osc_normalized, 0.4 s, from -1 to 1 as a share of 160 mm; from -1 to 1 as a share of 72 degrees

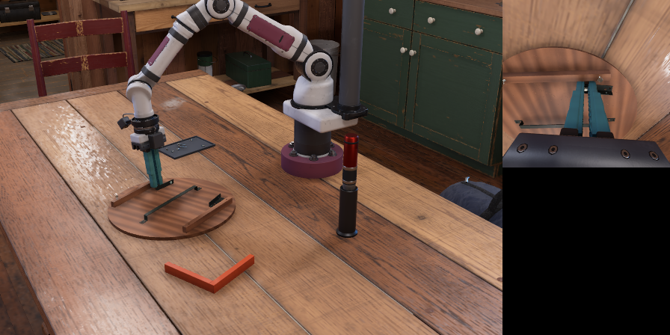R 426 -86 786, -5 11 -99, -95 -31 1, 6. Camera 964 1347 1509, -45 -79 -41, -86 50 -2

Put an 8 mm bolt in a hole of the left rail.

[0.000, 0.000, 0.009, 0.000, 0.000, 0.000, 0.99]
